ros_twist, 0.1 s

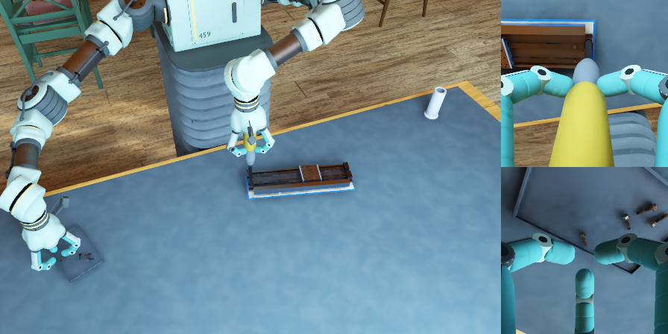R 498 -580 28, 0 0 -100, 94 34 0, 21, tips 0 -18 132, 16 9 132, -16 10 132. L 452 -36 170, 3 5 -100, 26 -96 -3, 24, tips 0 21 131, 16 -10 132, -18 -11 131. Base. Camera 1218 -331 986, -63 24 -73, 36 93 0

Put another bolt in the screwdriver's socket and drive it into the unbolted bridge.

right_twist: {linear: {x: 0.005, y: 0.000, z: -0.053}, angular: {x: 0.00, y: 0.00, z: 0.00}}
right_gripper: {position: 0.005}
right_thumb: {thumb_x: 0.000, thumb_y: 0.020, thumb_z: -0.012}
right_index: {index_x: -0.031, index_y: -0.016, index_z: -0.020}
right_middle: {middle_x: 0.039, middle_y: -0.016, middle_z: -0.022}
left_twist: {linear: {x: 0.008, y: -0.003, z: -0.011}, angular: {x: 0.00, y: 0.00, z: 0.00}}
left_gripper: {position: 0.010}
left_thumb: {thumb_x: 0.000, thumb_y: 0.000, thumb_z: 0.000}
left_index: {index_x: 0.000, index_y: 0.000, index_z: 0.000}
left_middle: {middle_x: 0.000, middle_y: 0.000, middle_z: 0.000}
cmd_vel: {linear: {x: 0.000, y: 0.000}, angular: {z: 0.00}}
